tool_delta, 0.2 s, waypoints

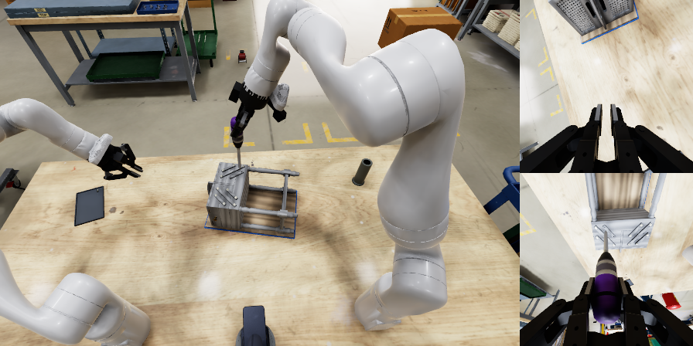R -61 481 562, -40 91 7, -18 -1 -98, 33. L -416 663 554, 47 87 16, -31 33 -89, 12. Camera 821, 0 77 63, 100 0 0

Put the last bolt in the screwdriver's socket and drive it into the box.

R503500505501502501489 L452515499490490520500
